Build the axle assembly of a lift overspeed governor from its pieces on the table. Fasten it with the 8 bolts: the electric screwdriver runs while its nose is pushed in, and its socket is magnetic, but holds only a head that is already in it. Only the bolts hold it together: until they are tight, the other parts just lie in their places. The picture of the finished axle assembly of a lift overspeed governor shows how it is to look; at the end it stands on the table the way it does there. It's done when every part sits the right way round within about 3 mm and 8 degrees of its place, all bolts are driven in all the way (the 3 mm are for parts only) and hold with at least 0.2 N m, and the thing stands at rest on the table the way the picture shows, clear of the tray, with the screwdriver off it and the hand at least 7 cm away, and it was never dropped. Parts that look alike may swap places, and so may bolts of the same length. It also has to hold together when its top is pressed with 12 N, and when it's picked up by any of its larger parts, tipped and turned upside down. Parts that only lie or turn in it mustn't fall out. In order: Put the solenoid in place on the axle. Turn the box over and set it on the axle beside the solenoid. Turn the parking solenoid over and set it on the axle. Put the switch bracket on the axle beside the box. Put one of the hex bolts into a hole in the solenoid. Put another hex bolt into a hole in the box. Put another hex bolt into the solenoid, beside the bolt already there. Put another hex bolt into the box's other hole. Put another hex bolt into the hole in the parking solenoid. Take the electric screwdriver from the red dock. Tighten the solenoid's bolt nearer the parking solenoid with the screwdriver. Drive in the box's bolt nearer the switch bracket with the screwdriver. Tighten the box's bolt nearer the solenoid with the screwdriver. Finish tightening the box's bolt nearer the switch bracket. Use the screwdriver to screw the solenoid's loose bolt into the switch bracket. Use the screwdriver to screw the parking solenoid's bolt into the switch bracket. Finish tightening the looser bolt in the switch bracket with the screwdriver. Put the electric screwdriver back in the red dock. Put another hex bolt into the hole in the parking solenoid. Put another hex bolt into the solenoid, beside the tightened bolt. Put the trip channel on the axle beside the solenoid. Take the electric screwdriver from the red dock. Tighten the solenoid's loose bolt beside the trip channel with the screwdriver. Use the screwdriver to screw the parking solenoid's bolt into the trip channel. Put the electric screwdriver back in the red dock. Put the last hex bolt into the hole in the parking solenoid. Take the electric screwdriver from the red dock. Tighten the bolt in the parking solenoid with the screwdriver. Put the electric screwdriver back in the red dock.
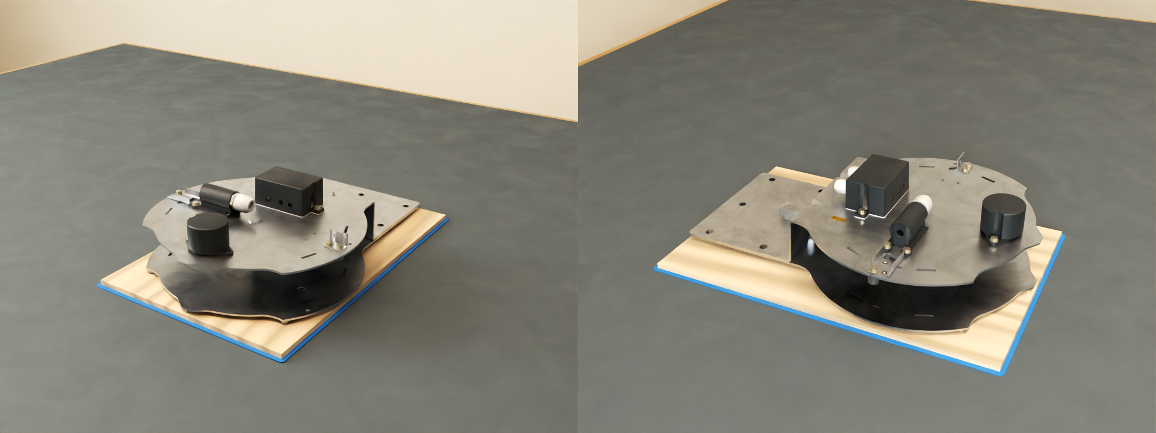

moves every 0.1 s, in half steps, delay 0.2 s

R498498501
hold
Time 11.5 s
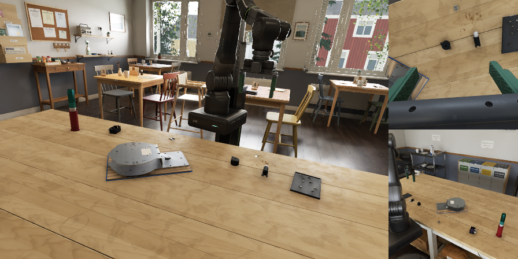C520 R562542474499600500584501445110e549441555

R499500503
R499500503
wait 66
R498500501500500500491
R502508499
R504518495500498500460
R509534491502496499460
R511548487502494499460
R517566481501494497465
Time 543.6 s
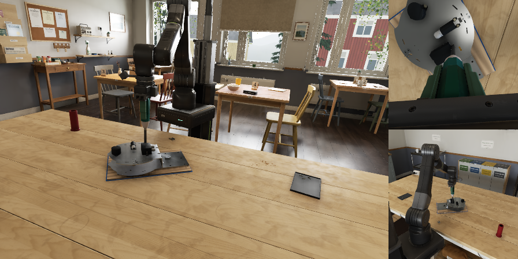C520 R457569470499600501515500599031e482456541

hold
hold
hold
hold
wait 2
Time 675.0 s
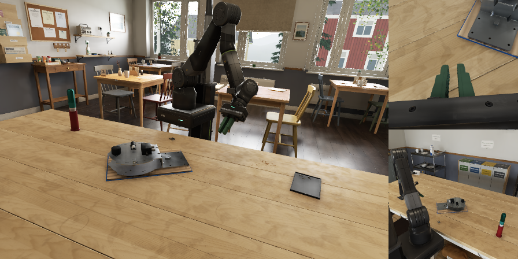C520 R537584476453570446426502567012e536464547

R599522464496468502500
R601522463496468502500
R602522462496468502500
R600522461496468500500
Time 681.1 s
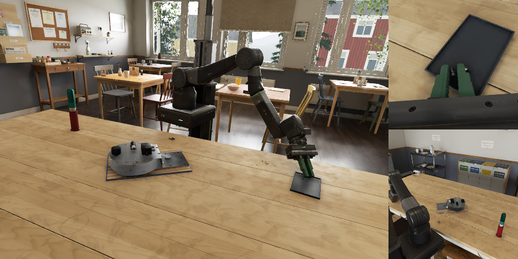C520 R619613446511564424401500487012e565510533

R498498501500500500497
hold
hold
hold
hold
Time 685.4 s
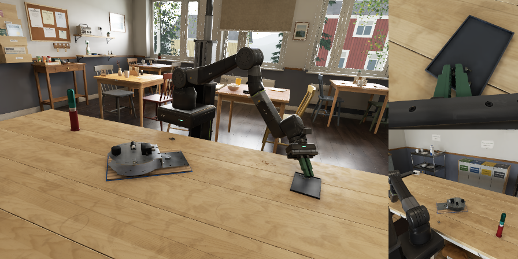C520 R619612446510564424401500487006e566510534

R474462503501506497500
R459456504504512495500
R439456506507522492500
R421460510511534487500
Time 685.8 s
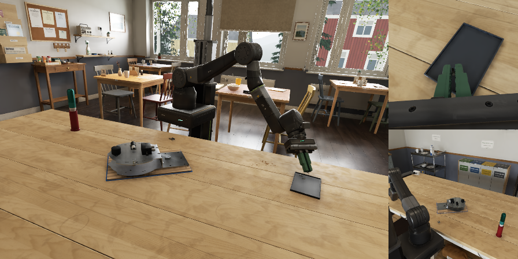C520 R615606447509564424401501489006e564504535

R406466511513542486500
R397472511514544483500
R392476512514546483500
R390478513513546482500
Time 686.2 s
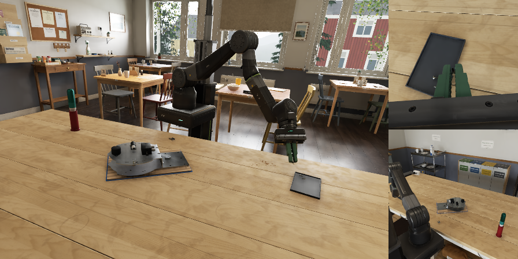C520 R598598449497570429402511515006e558492537

R391482514513546482500
R393484513513544482500
R393486513512544480500
R391486514510544481500
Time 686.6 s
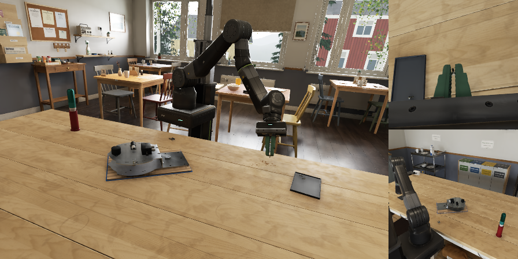C520 R575594451486578439414521547006e549482537

R393486513510544481500
R395486512509544479500
R395488512508544477500
R393490513506544478500
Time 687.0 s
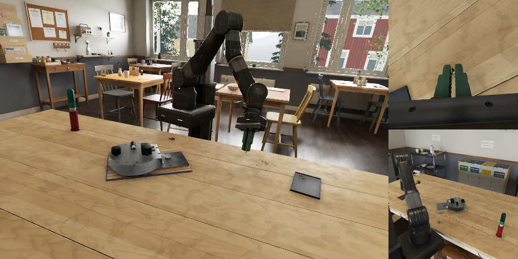C520 R552591454480585450438528573006e538474537

R393490513506544478500
R395490512506544478500
R396492514506544478500
R398490513504542477500
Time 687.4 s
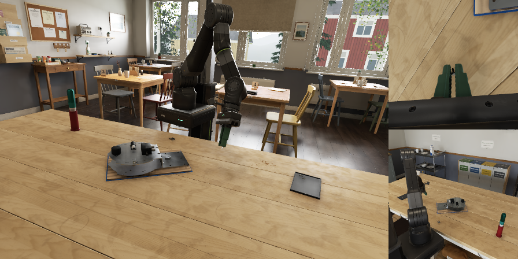C520 R530589456481590461470532590006e526467537

R397492511503542476500
R397494511501542477500
R399496512502542478500
R401496511501542477500
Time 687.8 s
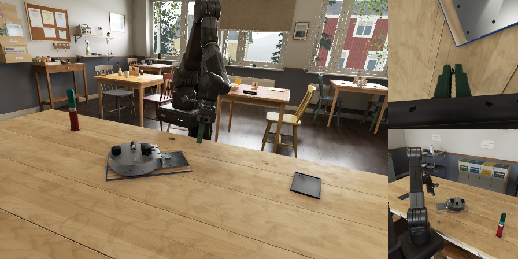C520 R507588459487594469506532595006e513463536

R400496509500542475500
R397498509498542476500
R398498510496542477500
R398500510496542477500
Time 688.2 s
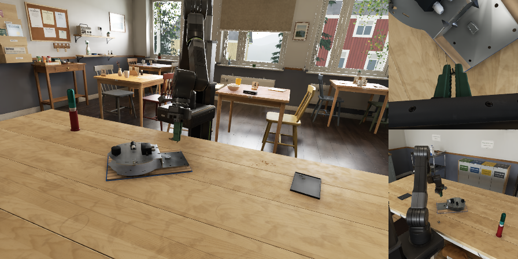C520 R486587461495596472541527587006e500460536

R400500509496542477500
R399502508495542475500
R397504509494542476500
R397508509492542477500
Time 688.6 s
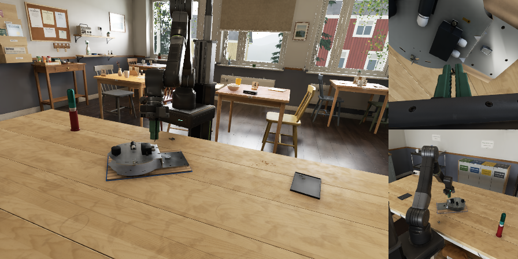C520 R464588462503595470570519569006e485460536

R401512507490542478500
R405516507490542478500
R420520503492534482500
R437524503494524485500
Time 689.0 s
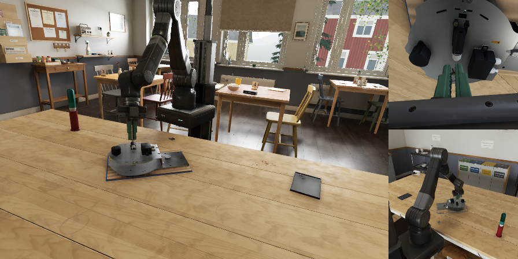C520 R442590463509592462590509542006e470463535

R459524500495514491500
R474520498496508497500
R489514497
R499510498
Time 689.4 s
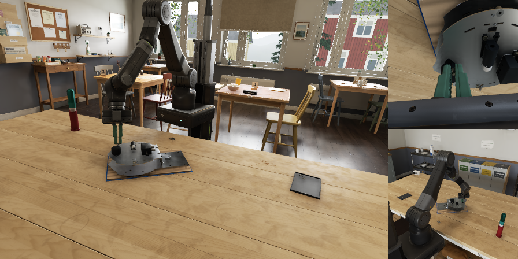C520 R430596463511589456596501527006e459468534

R502504499500500500500
hold
hold
hold
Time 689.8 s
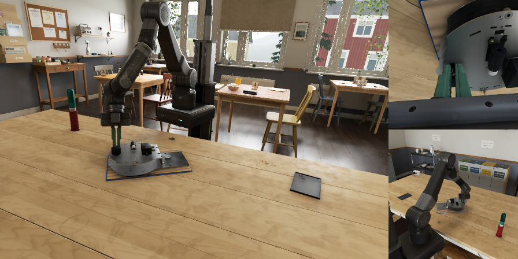C520 R429598463511589456597501526006e458469532

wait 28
R501500502
R500502500
R500506500
R500508500
R500506500
R500504500
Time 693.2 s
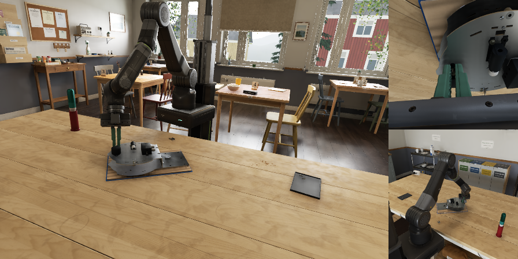C520 R429598462511589456597501526006e458470532

R501502502
hold
hold
hold
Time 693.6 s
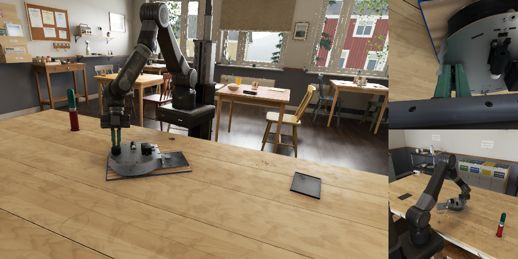C520 R429600462511589456597501526006e457471531

R501500502
hold
hold
hold
hold
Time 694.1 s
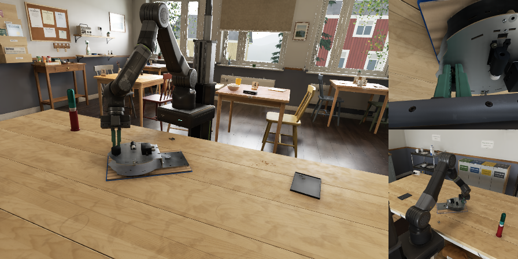C520 R429600462511589456597501526006e457471531

hold
R500500500
hold
R501500502
R501500502
hold
R499500503
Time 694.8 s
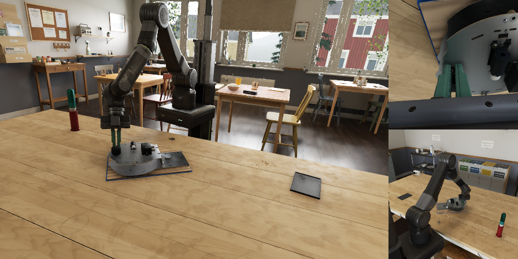C520 R429600462511589456597501526006e457471531

hold
hold
hold
hold
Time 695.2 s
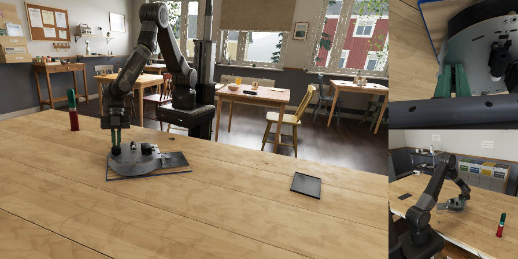C520 R429601462511589456597501526006e457471531

hold
hold
hold
hold
R501498502500500500514
R501498502500500500504
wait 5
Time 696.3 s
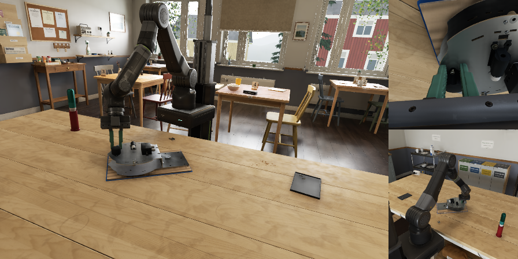C520 R429601462511589456597501526020e457471531

hold
hold
hold
hold
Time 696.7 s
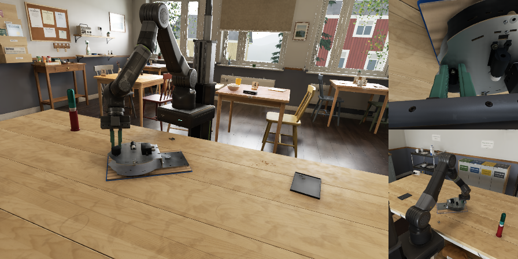C520 R429601462511589456597501526010e457471531

hold
hold
hold
hold
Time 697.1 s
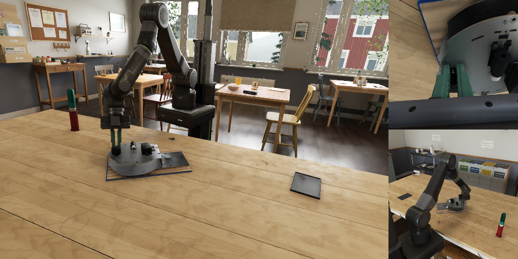C520 R429601462511589456597501526010e457471531

hold
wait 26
R501496502
R501490502
R500480504
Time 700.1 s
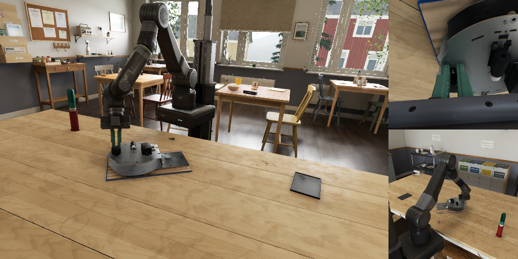C520 R429601462511589456597501526010e457471531

R500466509
R499454510
R499450510
R500452512
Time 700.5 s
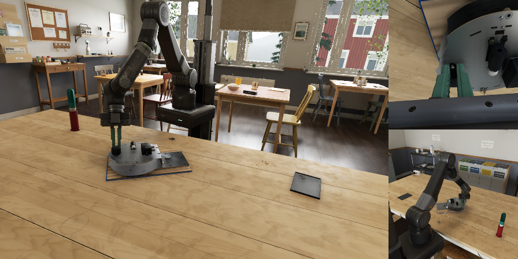C520 R429597463511589456597501526010e458469533

R499462510
R498474505
R499488503
hold
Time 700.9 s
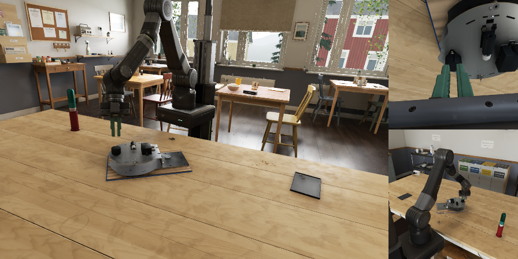C520 R429587465511589456597501526010e460463539

R501498502
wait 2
B500502500
B498509500
B496519500
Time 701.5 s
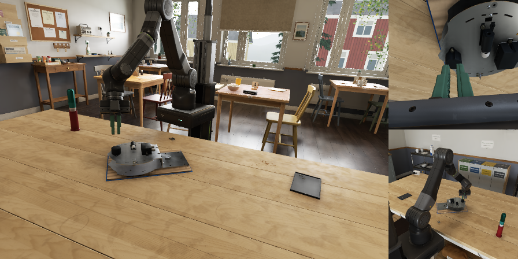C520 R429585465511589456597501526010e461462539

B493530500
B491540500
R504498500 B490548499
B489555499
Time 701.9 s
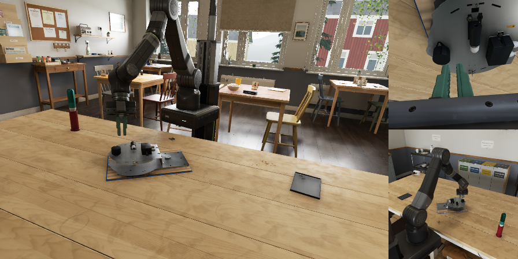C520 R437585462511589456597501526010e468462537

B487560500
B486564500
B486566500
B486566500
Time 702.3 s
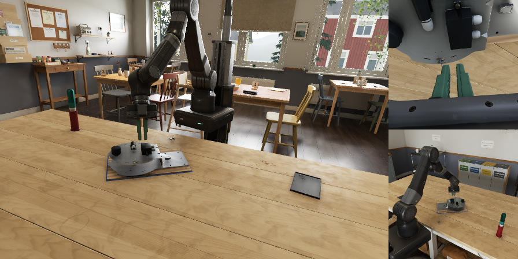C520 R461585452511589456597501526010e489462528

B486563500
B487560499
B488555499
B490548500
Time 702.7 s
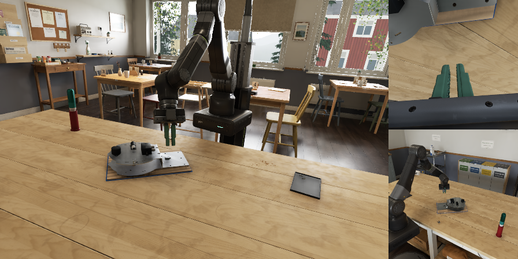C520 R487585442511589456597501526010e516462518

B492539500
B494530500
B495520500
B498509500
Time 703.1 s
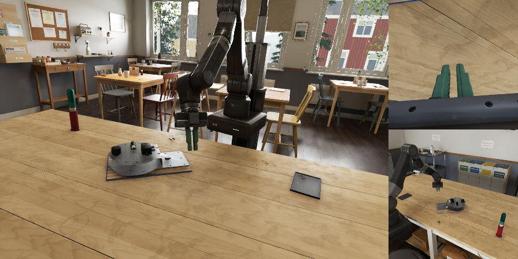C520 R506585434510589456597501526010e536462510

hold
hold
hold
hold
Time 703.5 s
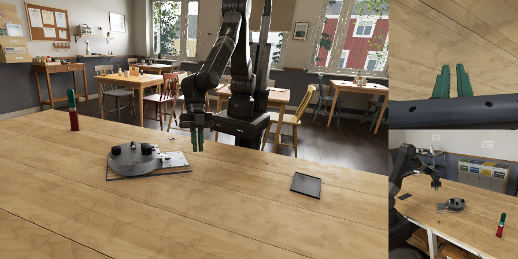C520 R509585433511589456597501526010e541462508

hold
hold
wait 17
R505500502501498502500
R514502504505498504500
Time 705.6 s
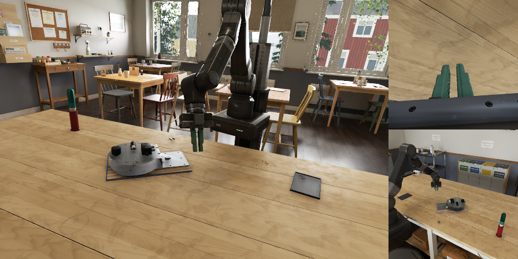C520 R509585433511589456597501526010e541462508

R528504505508494510500
R543508508512490514500
R561514512519486517504
R578518512524484523500
